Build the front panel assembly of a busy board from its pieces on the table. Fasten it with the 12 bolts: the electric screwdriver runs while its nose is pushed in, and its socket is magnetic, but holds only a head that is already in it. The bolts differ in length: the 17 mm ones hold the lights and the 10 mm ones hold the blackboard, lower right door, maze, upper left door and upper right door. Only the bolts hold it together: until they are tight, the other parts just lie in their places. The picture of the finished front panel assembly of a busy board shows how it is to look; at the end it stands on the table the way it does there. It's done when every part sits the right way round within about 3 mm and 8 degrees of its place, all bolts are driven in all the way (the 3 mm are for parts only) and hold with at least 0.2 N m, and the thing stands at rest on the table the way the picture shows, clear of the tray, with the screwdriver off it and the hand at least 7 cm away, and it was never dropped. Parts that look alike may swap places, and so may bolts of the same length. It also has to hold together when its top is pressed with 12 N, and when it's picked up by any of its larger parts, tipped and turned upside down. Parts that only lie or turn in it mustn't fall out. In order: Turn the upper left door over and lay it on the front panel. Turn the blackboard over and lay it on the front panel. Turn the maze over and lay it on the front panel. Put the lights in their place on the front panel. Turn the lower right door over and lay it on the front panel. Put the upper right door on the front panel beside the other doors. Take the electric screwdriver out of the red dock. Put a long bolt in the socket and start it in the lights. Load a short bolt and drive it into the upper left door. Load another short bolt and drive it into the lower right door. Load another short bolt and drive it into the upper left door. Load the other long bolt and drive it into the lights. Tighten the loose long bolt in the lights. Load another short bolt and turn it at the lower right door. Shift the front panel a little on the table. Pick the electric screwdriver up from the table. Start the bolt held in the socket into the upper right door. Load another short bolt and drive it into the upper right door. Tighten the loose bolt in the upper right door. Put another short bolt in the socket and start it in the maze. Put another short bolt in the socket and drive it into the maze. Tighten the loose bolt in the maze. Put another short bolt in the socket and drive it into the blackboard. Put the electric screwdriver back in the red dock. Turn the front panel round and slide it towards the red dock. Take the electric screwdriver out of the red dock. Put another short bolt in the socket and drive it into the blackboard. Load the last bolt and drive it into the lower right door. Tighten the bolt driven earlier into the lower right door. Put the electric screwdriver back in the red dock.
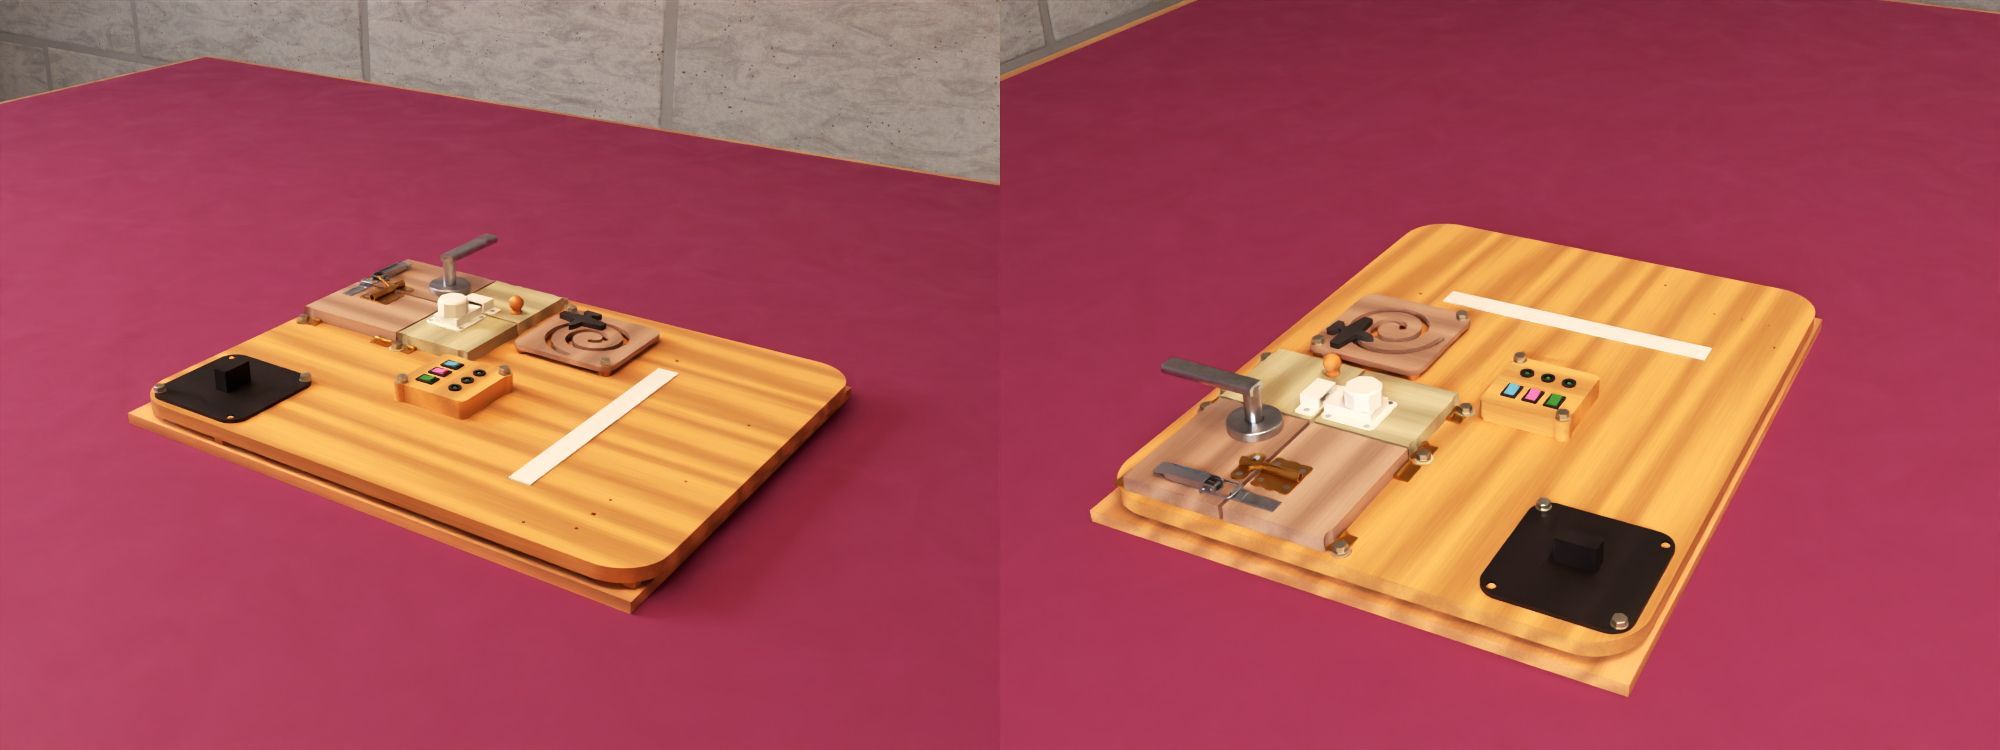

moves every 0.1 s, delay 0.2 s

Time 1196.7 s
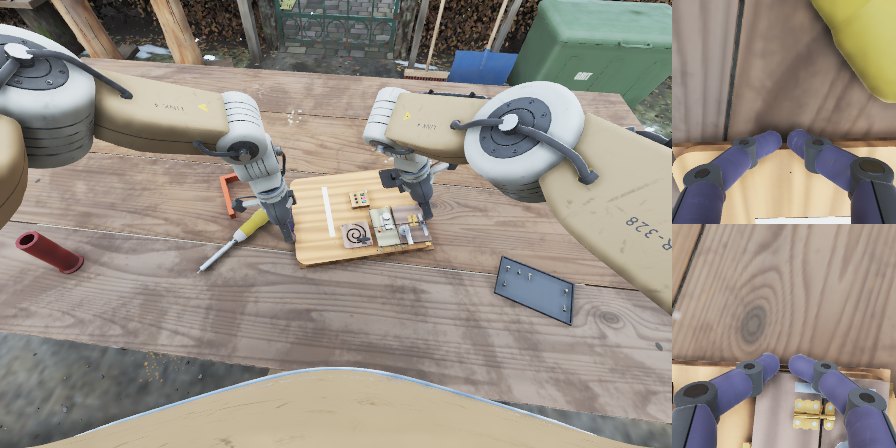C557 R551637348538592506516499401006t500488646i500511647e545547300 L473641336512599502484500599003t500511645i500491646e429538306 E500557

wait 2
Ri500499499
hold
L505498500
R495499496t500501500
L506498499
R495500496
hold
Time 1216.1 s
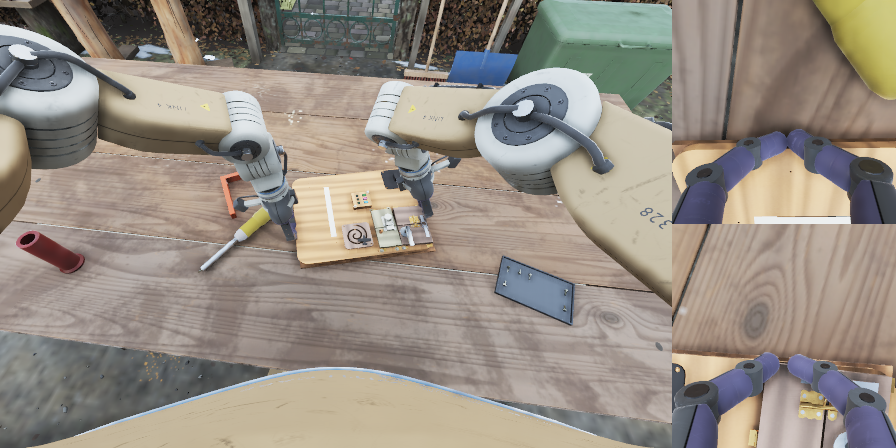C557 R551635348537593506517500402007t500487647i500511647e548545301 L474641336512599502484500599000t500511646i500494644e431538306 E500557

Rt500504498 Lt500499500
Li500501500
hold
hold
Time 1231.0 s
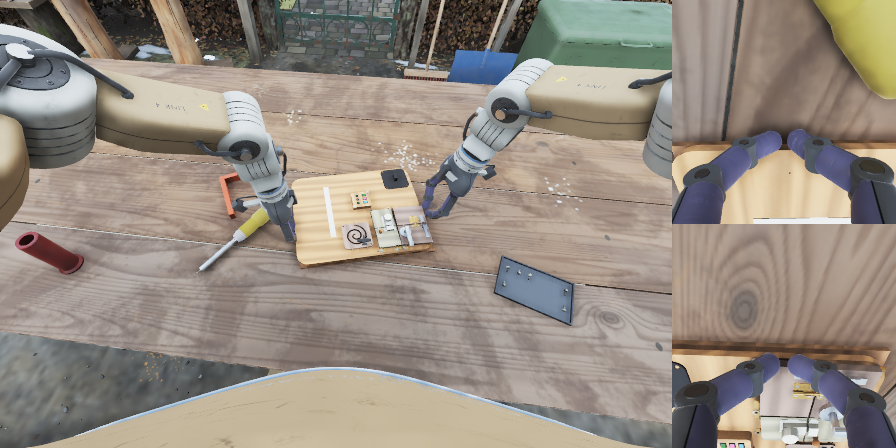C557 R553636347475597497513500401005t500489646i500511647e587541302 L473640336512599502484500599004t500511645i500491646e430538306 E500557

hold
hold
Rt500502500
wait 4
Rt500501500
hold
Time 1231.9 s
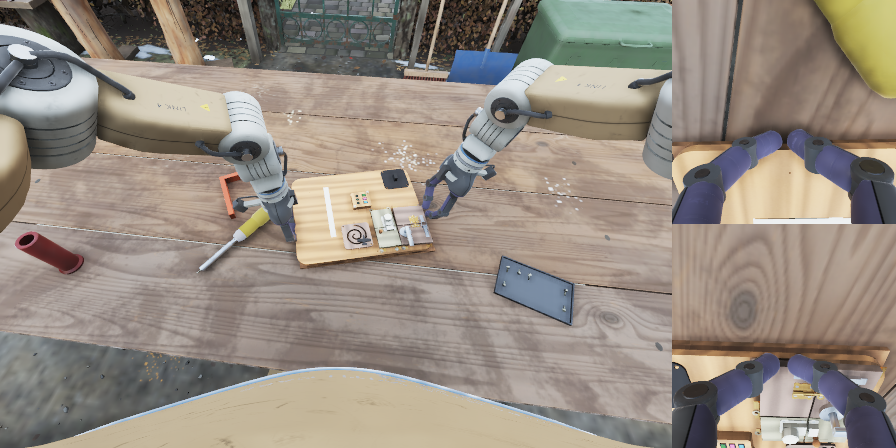C557 R553636347475597497513500401005t500489646i500511647e587541302 L473641336512599502484500599003t500511645i500491646e430538306 E500557

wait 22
Rt500501501
hold
hold
hold
hold
Rt500500499
hold
hold
hold
hold
hold
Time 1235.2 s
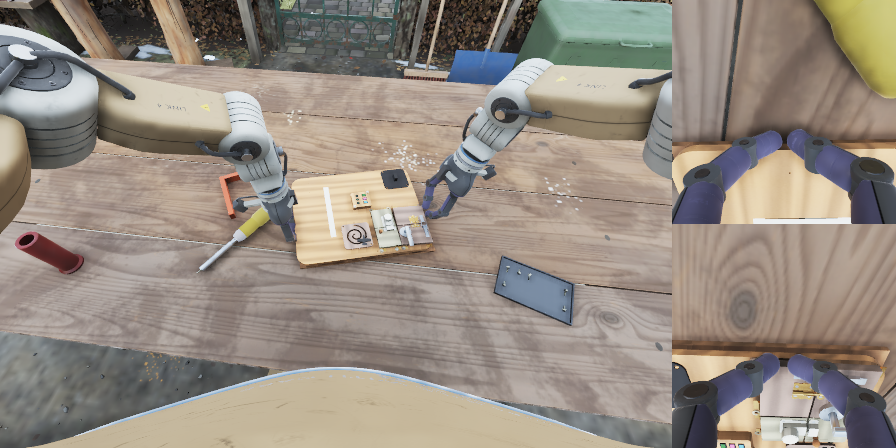C557 R553635347475597497513500401005t500489646i500511647e587541302 L474641336512599502484500599003t500511645i500491646e430538306 E500557

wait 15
R491498496 L506498499
hold
hold
R491498497
hold
Rt500500501
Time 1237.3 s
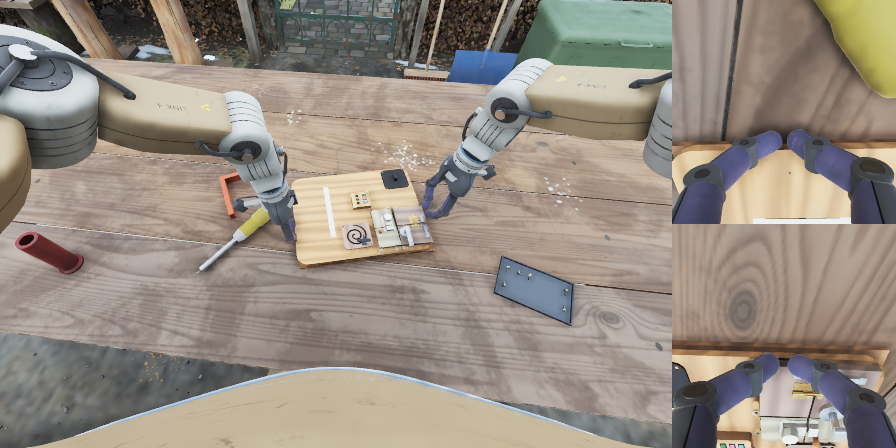C557 R553635347476597497513500401006t500488646i500511647e587541302 L473641336511599502484500599003t500511645i500491646e430538306 E500557

Rt500500501
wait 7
Rt500499500
hold
hold
hold
hold
hold
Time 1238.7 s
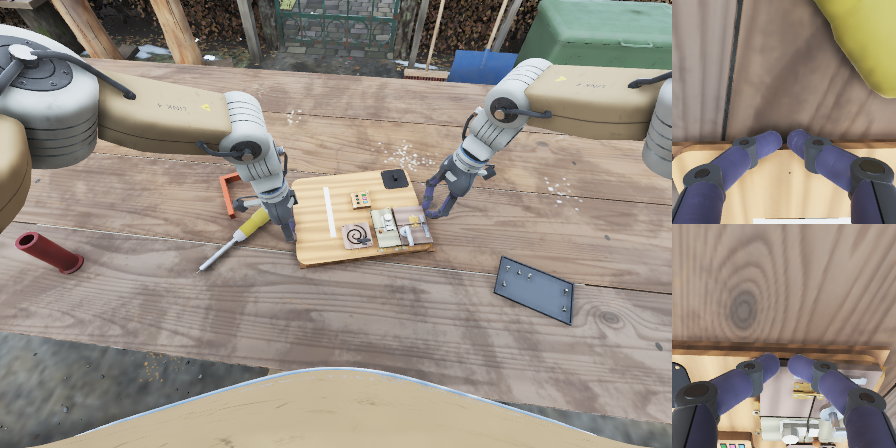C557 R553635347476597497513500401005t500489646i500511647e587541302 L473641336511599502484500599003t500511645i500491646e430538306 E500557

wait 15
L507498499
R490498496
hold
hold
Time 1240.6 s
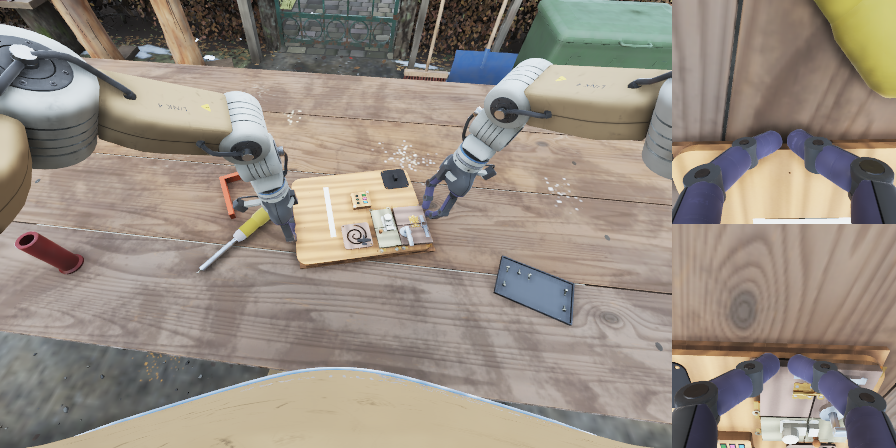C557 R553635347476597497513500401006t500488646i500511647e587541302 L474641336511599502484500599003t500511645i500491646e430538306 E500557

R489499497
hold
hold
R490498496
Rt500498501
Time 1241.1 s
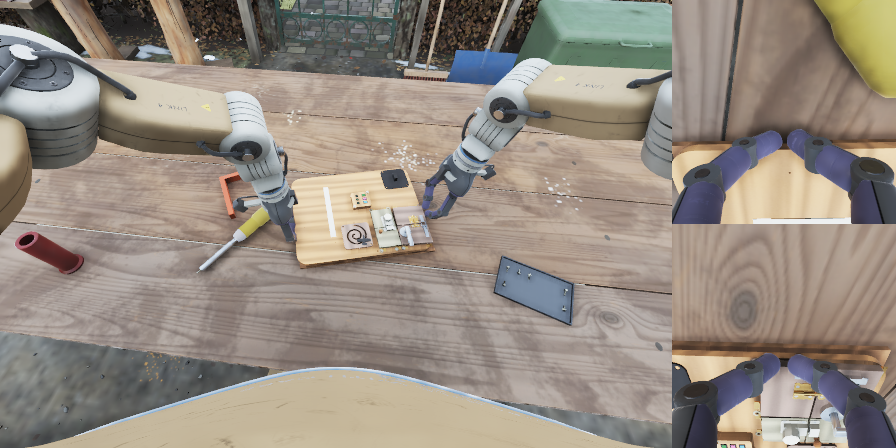C557 R553636347476597497512500401005t500489646i500511647e586541302 L473641336511599502484500599003t500511645i500491646e430538306 E500557

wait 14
Rt500499501
hold
hold
hold
hold
hold
hold
hold
Rt500498501
hold
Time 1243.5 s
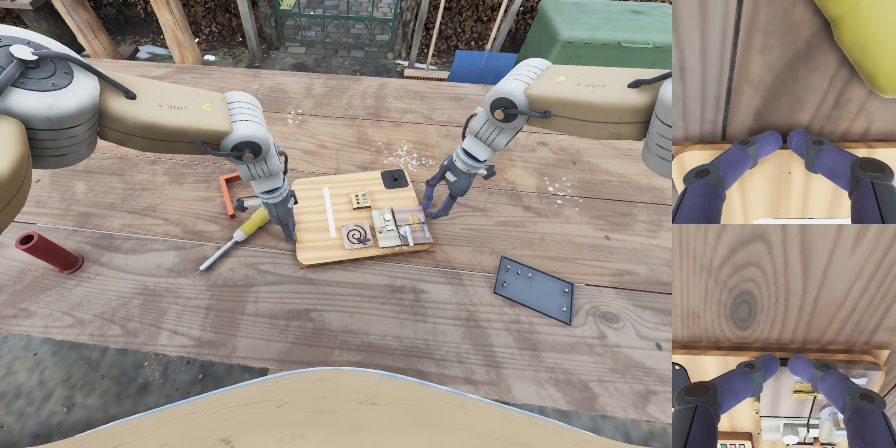C557 R553635347476597497512500401005t500489646i500511647e586541302 L473641336511599502484500599003t500511645i500491646e430538306 E500557

hold
hold
hold
L508498499
R489499496
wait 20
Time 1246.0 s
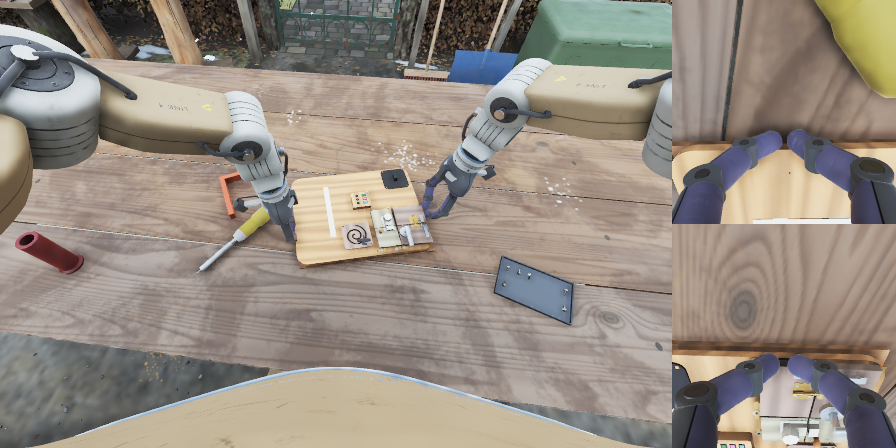C557 R553635347476597497512500401006t500488646i500511647e587541302 L474641336511599502484500599003t500511645i500491646e430538306 E500557

hold
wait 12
R488499496 L509498500
hold
hold
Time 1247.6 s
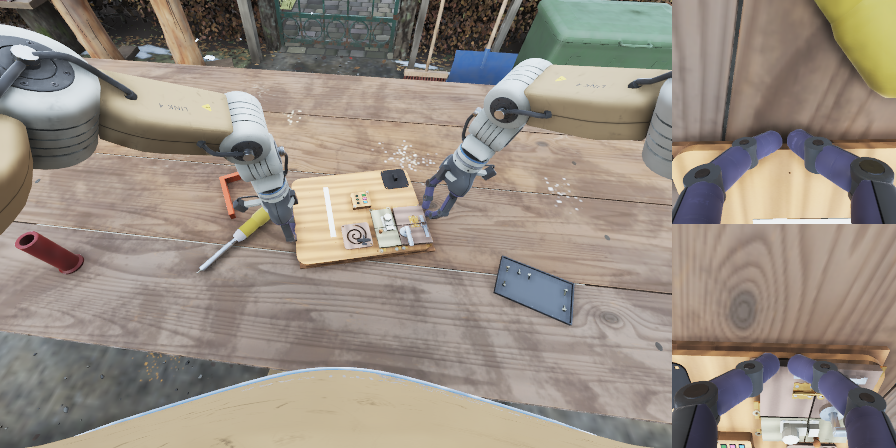C557 R553635347476597497512500401006t500488646i500511647e587541302 L474641336511599502484500599003t500511645i500491646e430538306 E500557

R487499496
hold
hold
hold
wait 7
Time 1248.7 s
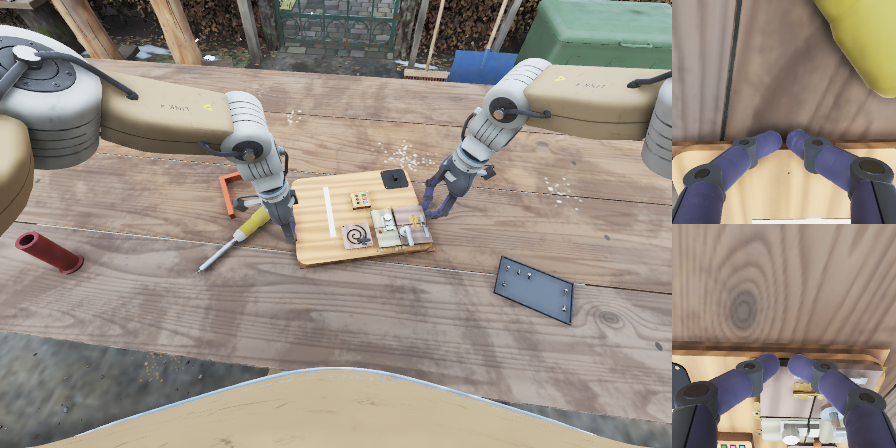C557 R553635347476597497512500401006t500488646i500511647e586541302 L473641336511599502484500599003t500510645i500491646e430538306 E500557

hold
hold
hold
hold
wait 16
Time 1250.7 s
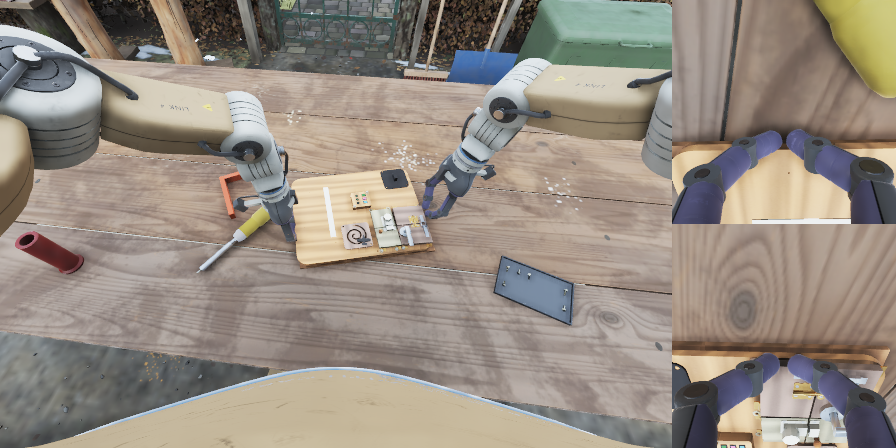C557 R553635347476597497512500401006t500488646i500511647e586541302 L473641336511599502484500599003t500510645i500491646e430538306 E500557

hold
hold
L510498499
R486498496
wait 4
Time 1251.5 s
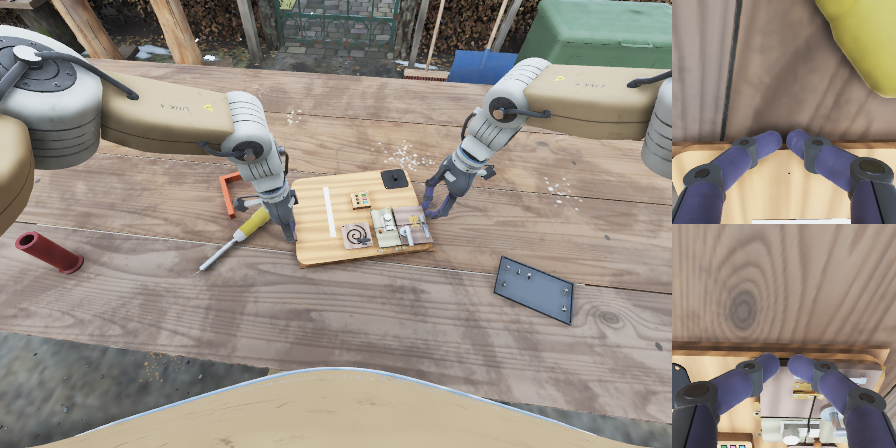C557 R553635347477597497512500401006t500488646i500511647e586541302 L473641336511599502484500599003t500510645i500491646e431538306 E500557

hold
hold
hold
hold
hold
hold
R486499496
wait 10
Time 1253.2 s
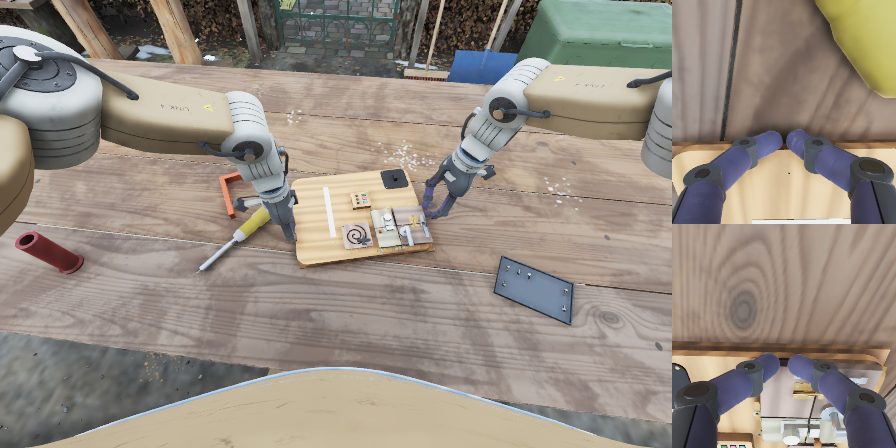C557 R552635347477597497512500401005t500489646i500511647e586541302 L473641336511599502484500599003t500510645i500491646e430538306 E500557

hold
hold
hold
hold
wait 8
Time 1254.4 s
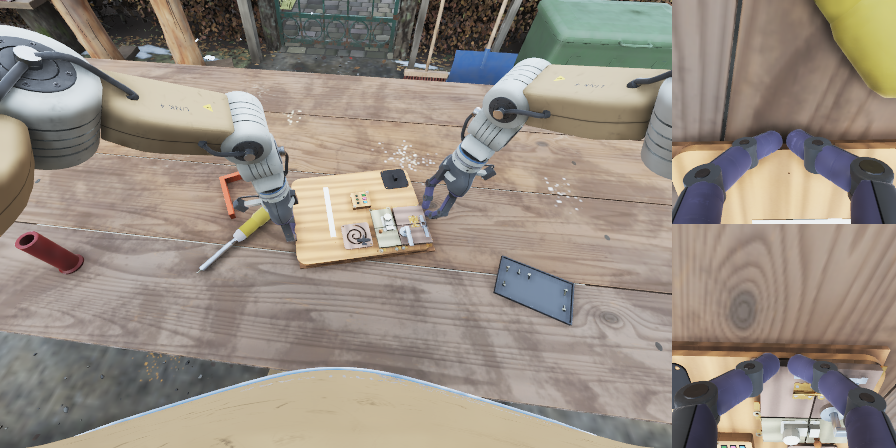C557 R552635347477597497512500401005t500489646i500511647e586541302 L473641336511599502484500599003t500510645i500491646e430538306 E500557

L511498499
R485498496
hold
L511498500
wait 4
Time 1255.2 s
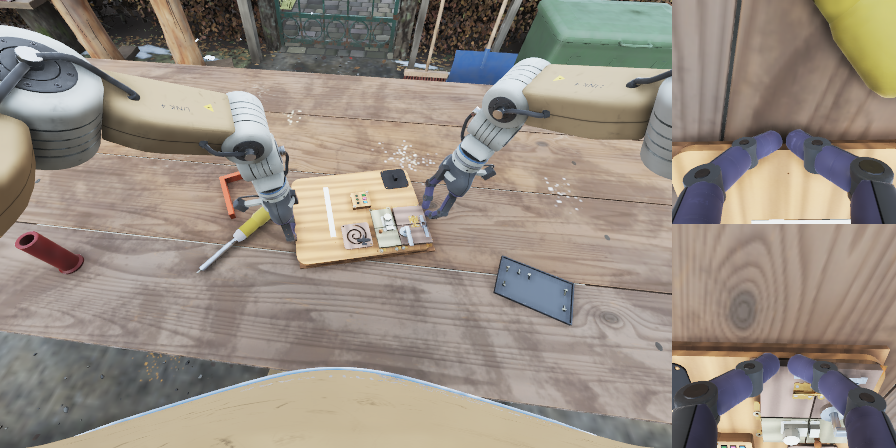C557 R552635347477597497512500401005t500489646i500511647e586541302 L473641336511599502484500599002t500510645i500491646e431538306 E500557

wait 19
Rt500497501
hold
hold
Rt500498501
hold
hold
hold
hold
hold
L512497499
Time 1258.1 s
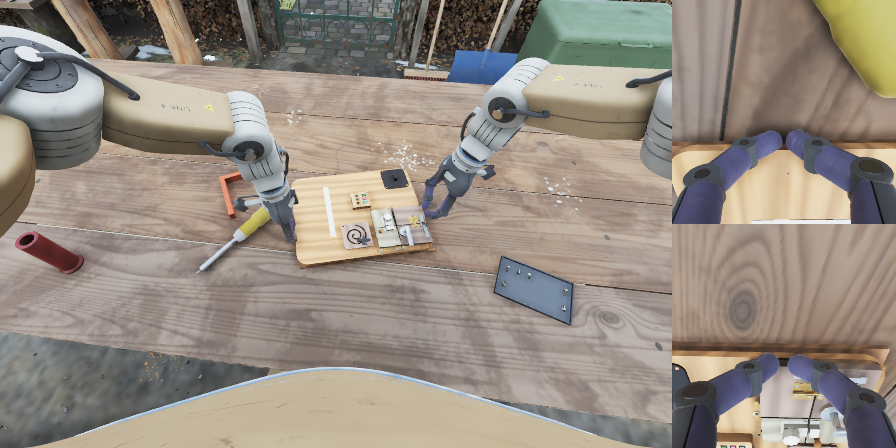C557 R552635347477597497512500401006t500488646i500511647e586541302 L473641336511599502484500599002t500510645i500491646e431538306 E500557

R484498496
hold
hold
L512498500
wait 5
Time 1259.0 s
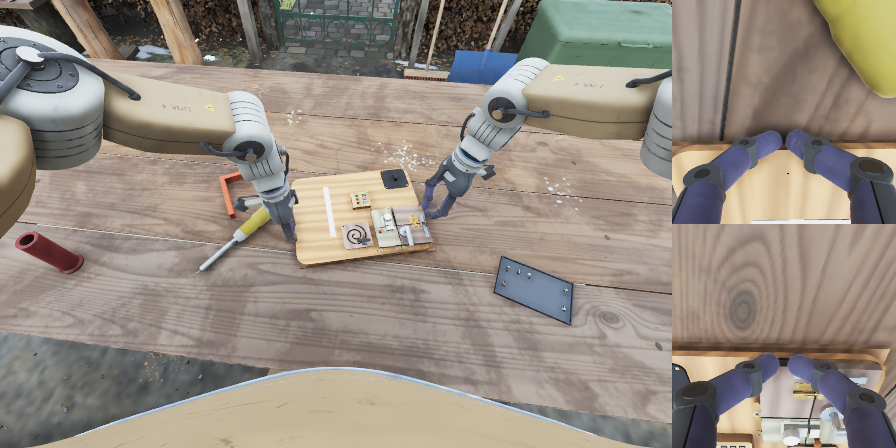C557 R552636347477597497511500401006t500488646i500511647e586541302 L473641336510599502484500599002t500510645i500491646e431539306 E500557

hold
Rt500499502
hold
hold
Rt500498501
hold
hold
hold
hold
hold
Rt500498500
hold
hold
Rt500498501
R484498496
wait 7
Rt500498502
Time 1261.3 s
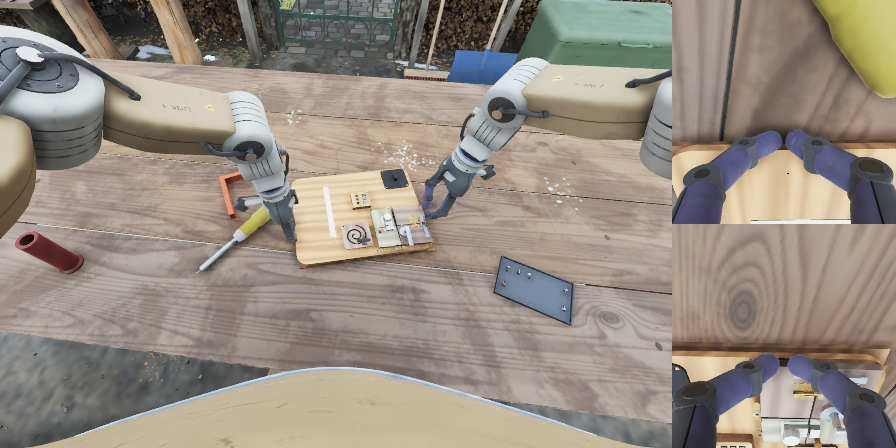C557 R552636347477597497511500401006t500488646i500511647e586541302 L473641336510599502484500599002t500510645i500491646e431539306 E500557

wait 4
L513497499
Rt500498501
R483499496
R483499495
Rt500497501
R483498495499497504500
hold
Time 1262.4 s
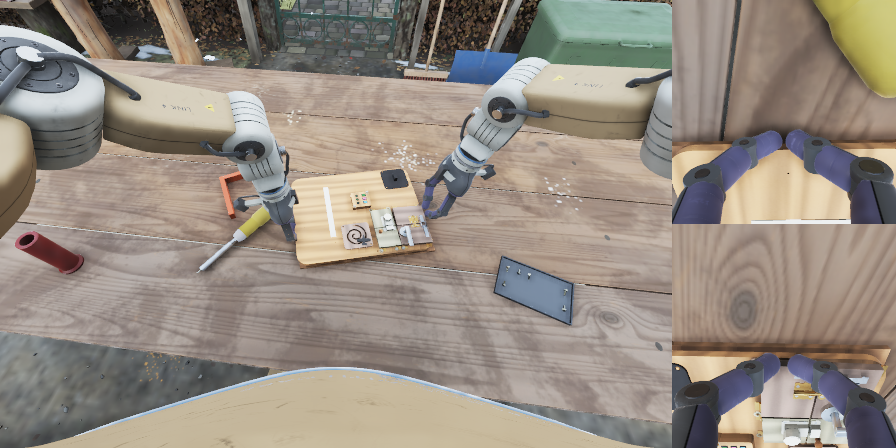C557 R552635347477597498511500401005t500489646i500511647e586541302 L474641336510599502484500599002t500510645i500491646e431539306 E500557

hold
hold
hold
hold
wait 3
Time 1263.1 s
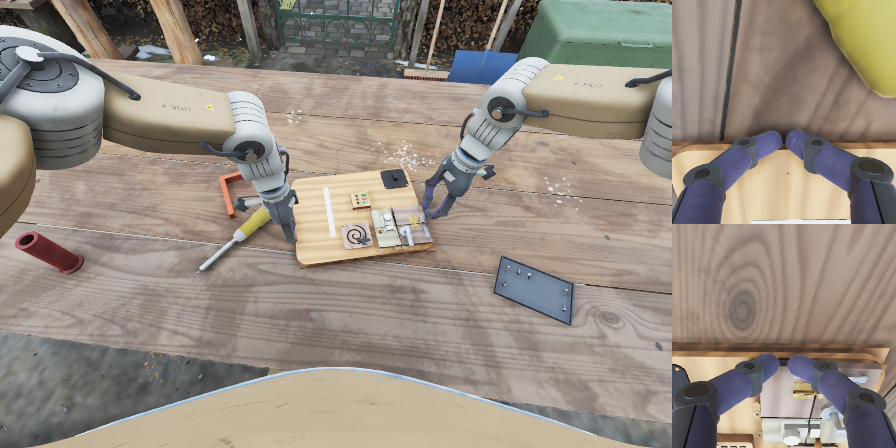C557 R552635347477597497511500401006t500488646i500511647e586541302 L473641336510599502484500599002t500510645i500491646e431538306 E500557

hold
hold
hold
Rt500499501
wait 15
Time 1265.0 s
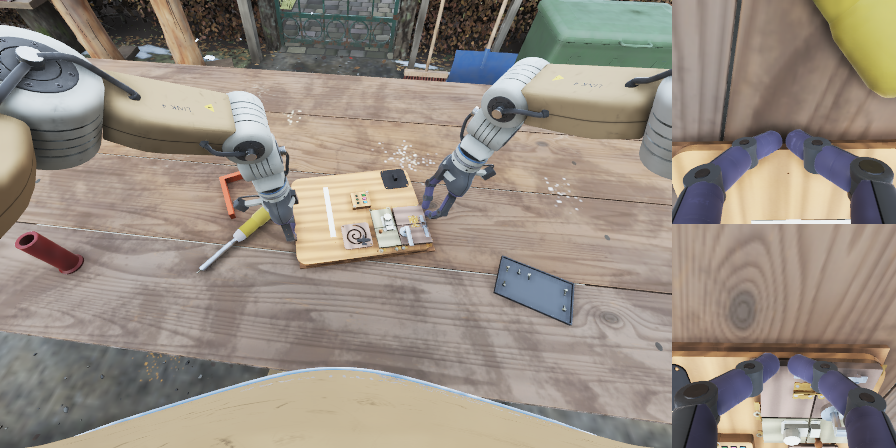C557 R552635347477597497511500401006t500488646i500511647e586541302 L473641336510599502484500599002t500510645i500491646e431538306 E500557

hold
hold
hold
L514497500
hold
R482498495
L515497499
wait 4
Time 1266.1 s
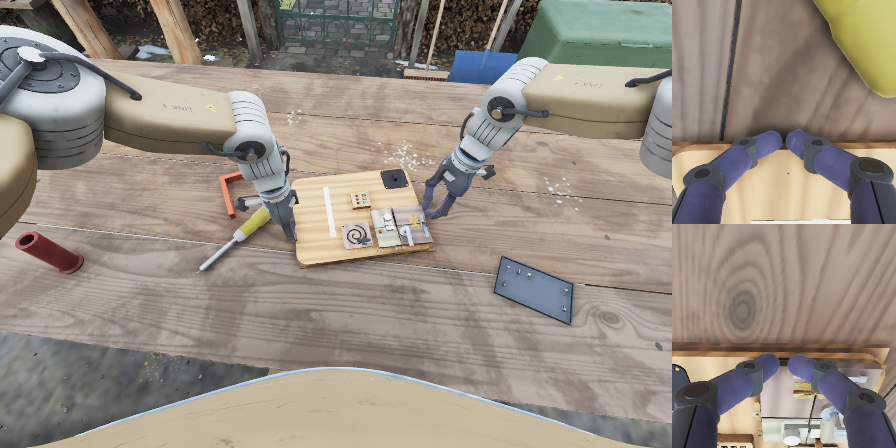C557 R552635347478597497511500401006t500488646i500511647e586541302 L474641336510599502484500599002t500510645i500491646e431538306 E500557

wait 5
Rt500499500
hold
hold
R482498496
Rt500500501
hold
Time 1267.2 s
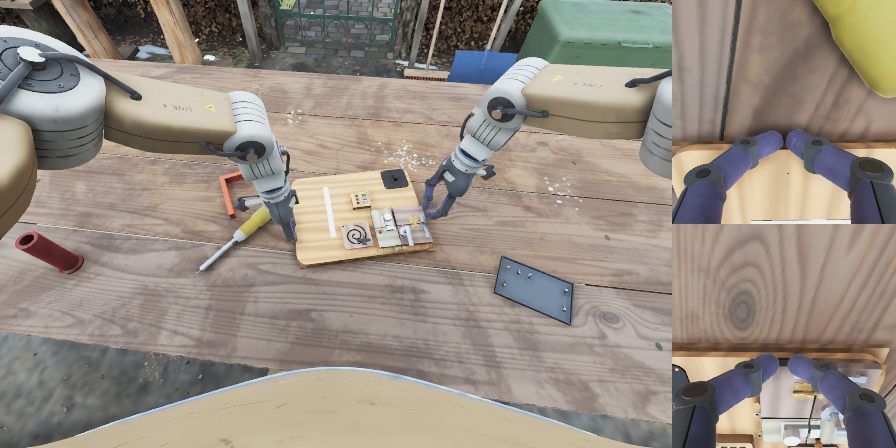C557 R552636347478597497511500401006t500488646i500511647e586541302 L474641336510599502484500599002t500510645i500492646e431538306 E500557

hold
hold
hold
hold
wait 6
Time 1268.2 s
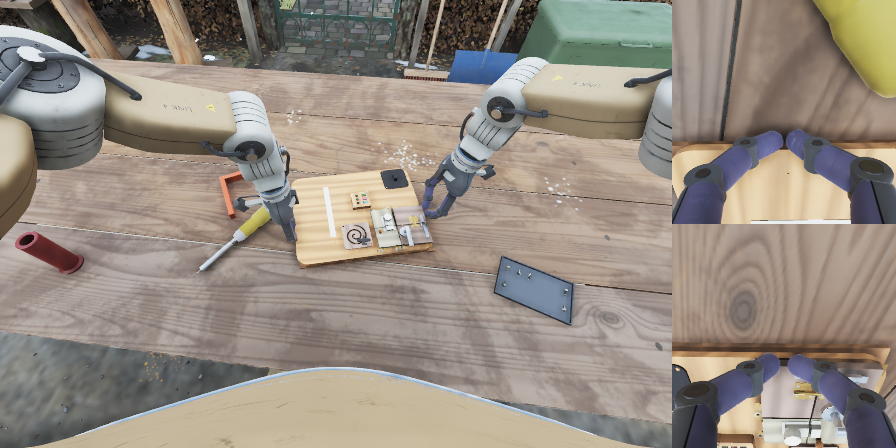C557 R552635347478597497511500401005t500489646i500511647e586541302 L474641336510599502484499599002t500510645i500492646e431538306 E500557

Rt500498501
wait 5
L515497500
R481498495
hold
hold
hold
hold
Rt500499502
hold
hold
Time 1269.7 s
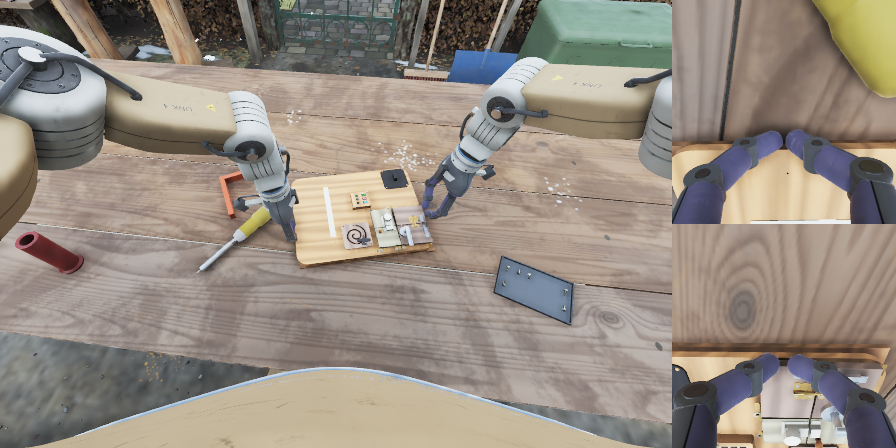C557 R552635347478597497511500401006t500488646i500511647e586541302 L474641336510599502484500599002t500509645i500491646e431539306 E500557

Rt500498501
hold
hold
hold
hold
hold
Rt500498500
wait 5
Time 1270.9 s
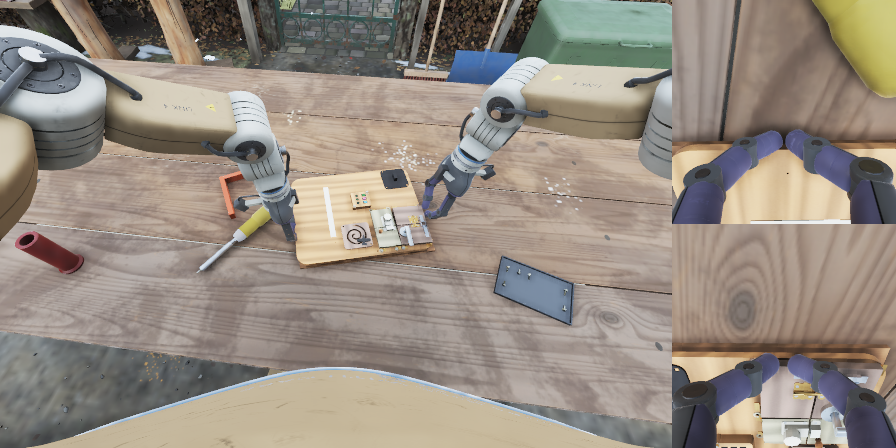C557 R552635347478597497511500401006t500488646i500511647e586541302 L474641336510599502484500599002t500509645i500491646e431539306 E500557

hold
hold
hold
Rt500499502
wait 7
Rt500498500
hold
hold
L516497500
R480498495
hold
L517497499
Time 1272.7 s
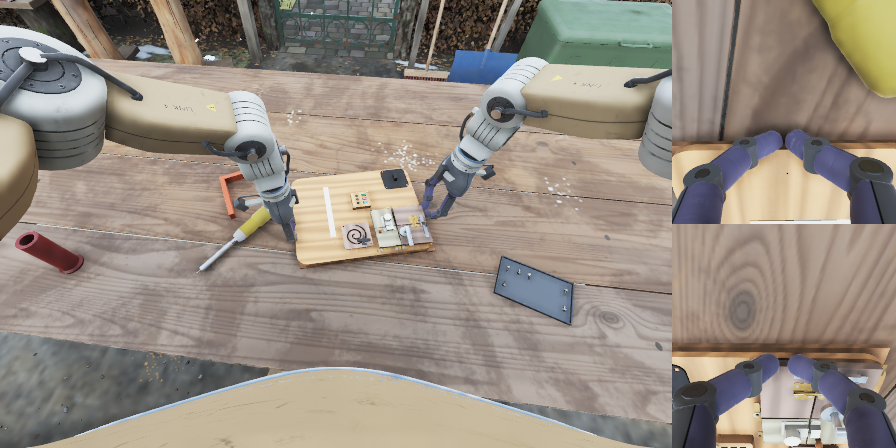C557 R552636347478597497511500401006t500488646i500511647e586541302 L474641336510600502484500599002t500509645i500491646e432539306 E500557

hold
hold
Rt500499502
hold
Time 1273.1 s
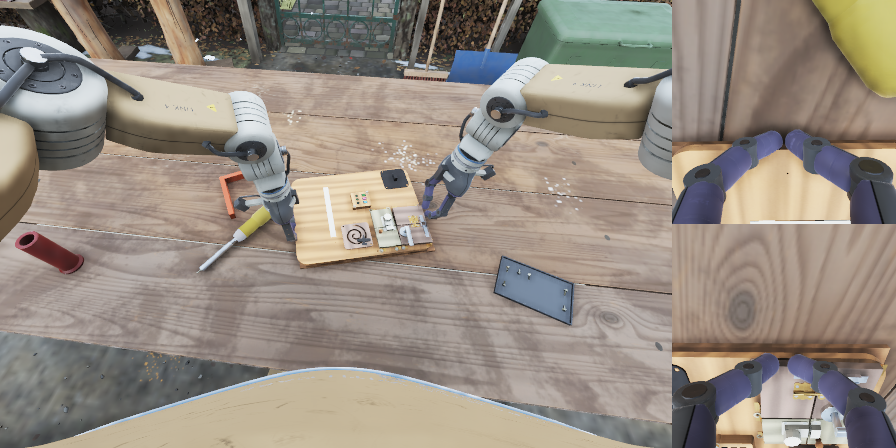C557 R552635347478597497510500401006t500488646i500511647e586541302 L474641336510600502483499599001t500509645i500491646e432539306 E500557

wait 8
Rt500498500
hold
hold
hold
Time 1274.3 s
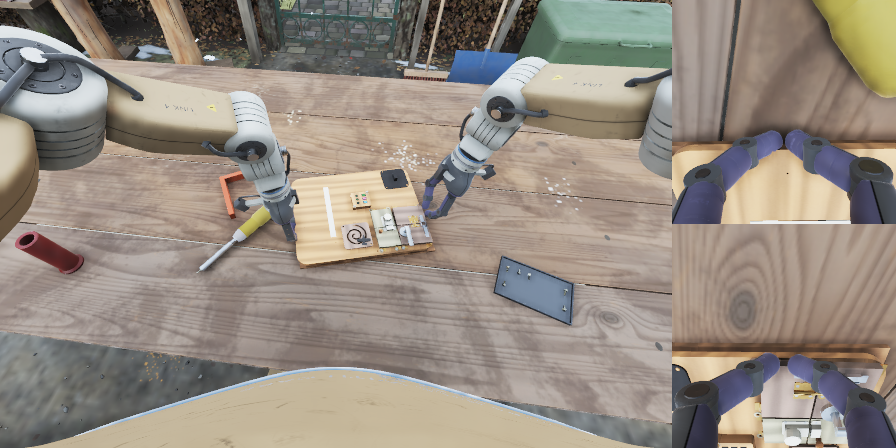C557 R552635347478598497510500401006t500488646i500511647e586541302 L474641336510600502483499599001t500509645i500491646e432539306 E500557

Rt500499501
hold
hold
hold
hold
hold
Rt500499502
hold
hold
Rt500499501
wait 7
Rt500499500
R479499495
hold
hold
Rt500498501
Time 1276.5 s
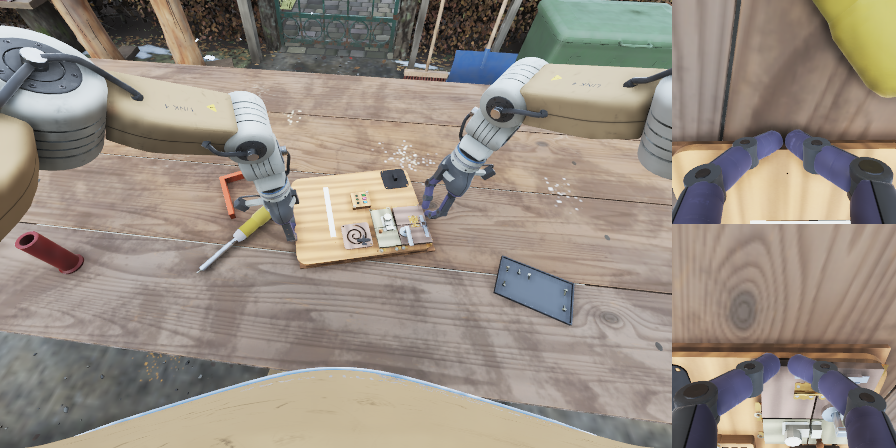C557 R552636347478598498510500401005t500489646i500511647e585541302 L474641336510600502483499599001t500509645i500491646e432539306 E500557

hold
hold
hold
hold
hold
Rt500498502
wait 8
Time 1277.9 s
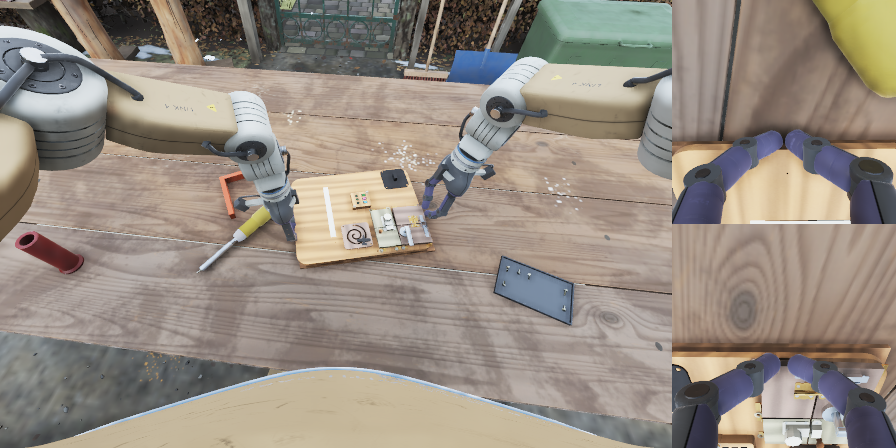C557 R552635347478598498510500401005t500489646i500511647e585541302 L474641336510600502483499599001t500509645i500491646e432539306 E500557

hold
Rt500497501
hold
hold
hold
hold
hold
hold
hold
Rt500497502
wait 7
L518497500
hold
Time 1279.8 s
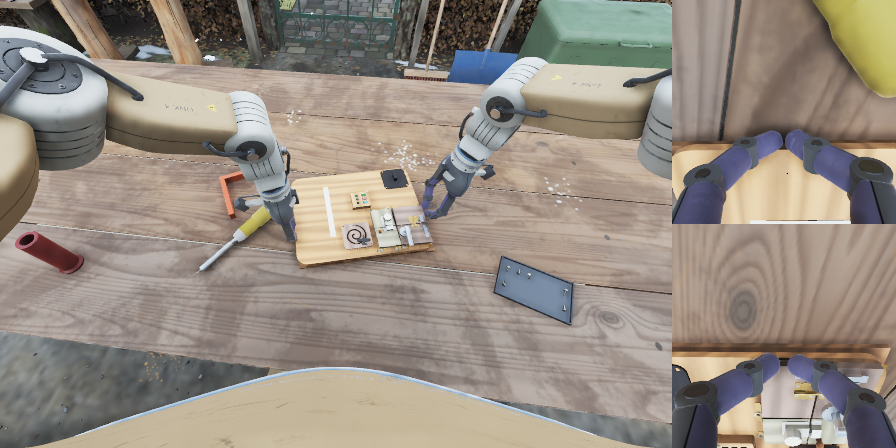C557 R552635347478598497510500401005t500489646i500511647e585541302 L474641336510600502483499599001t500509645i500491646e432539306 E500557

R478499494
hold
hold
hold
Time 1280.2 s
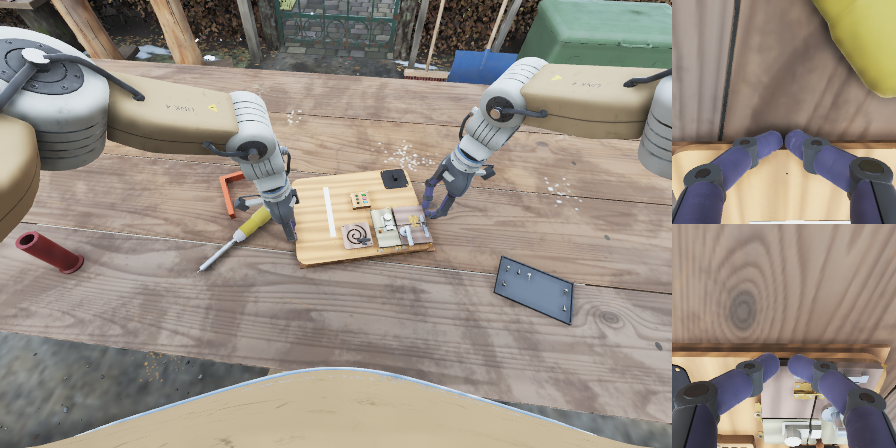C557 R552635347478598498510500401006t500488646i500511647e586541302 L474641336509600502483499599001t500509645i500491646e432539306 E500557

hold
hold
hold
hold
hold
Rt500498501
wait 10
Rt500499502
hold
hold
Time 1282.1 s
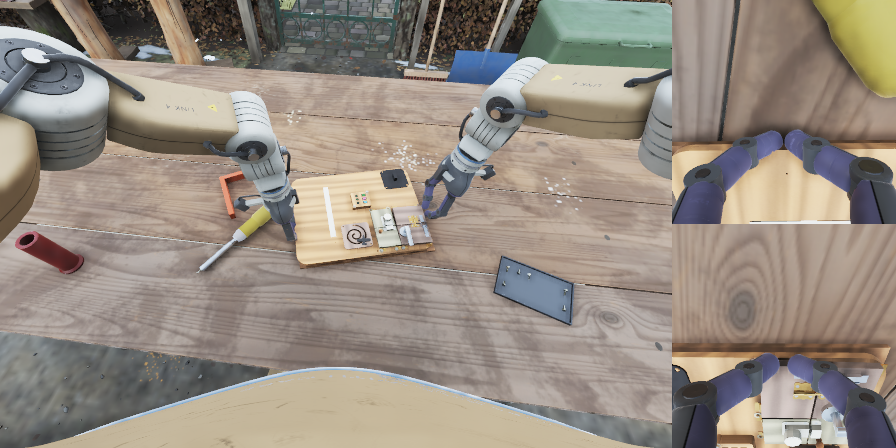C557 R552635347478598498510500400006t500488646i500511647e586541302 L474641336509600502483499599001t500509645i500491646e432539306 E500557

hold
Rt500498501
hold
hold
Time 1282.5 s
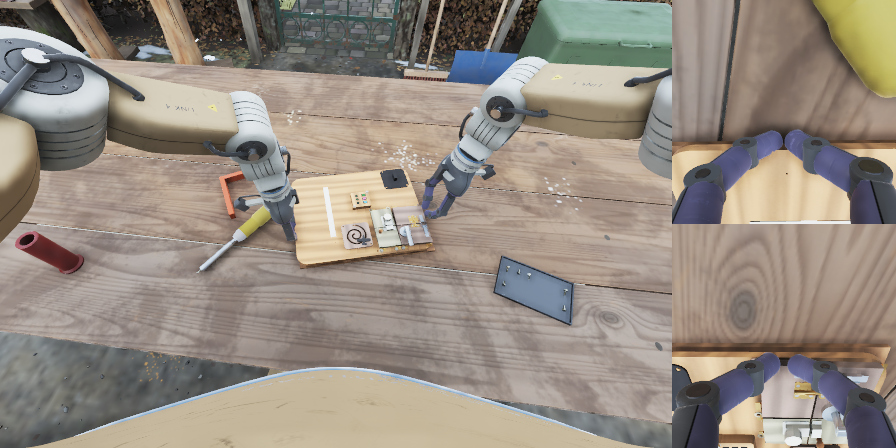C557 R552635347478598498510500400005t500489647i500511647e586541302 L474641336509600502483499599001t500509645i500491646e432539306 E500557

hold
Rt500498501
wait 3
Rt500498501
R478499495
L519497499
Rt500498501
hold
hold
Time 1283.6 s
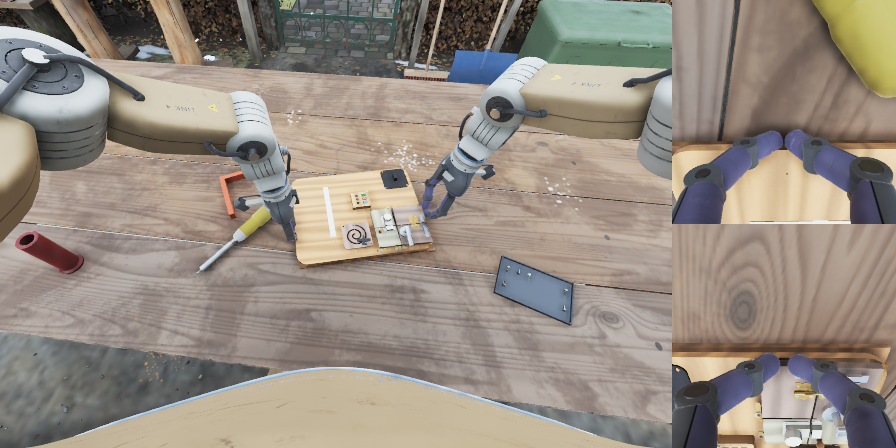C557 R552635347478598498510500401005t500489646i500511647e585541302 L474641336509600502483499599001t500509645i500492646e432539306 E500557

hold
hold
hold
hold
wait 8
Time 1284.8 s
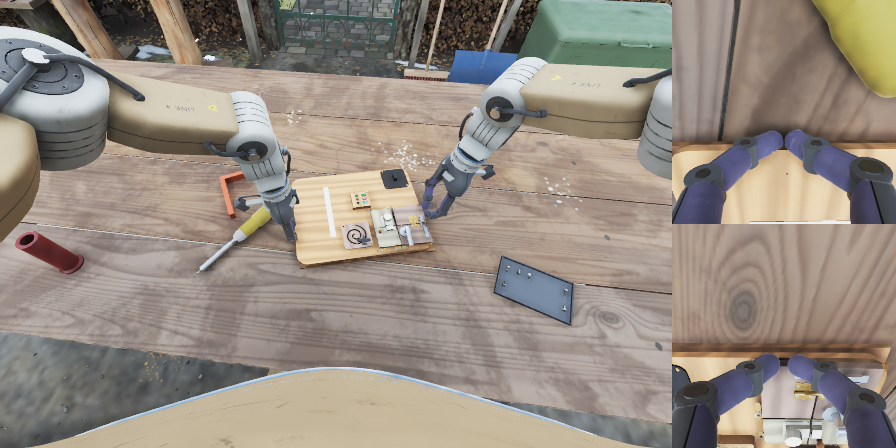C557 R552636347478598498510500401005t500489646i500511647e585541302 L474641336509600502483499599001t500509645i500492646e432539306 E500557

hold
Rt500497502
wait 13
Rt500497501
hold
hold
hold
R477498494 L520496499
hold
hold
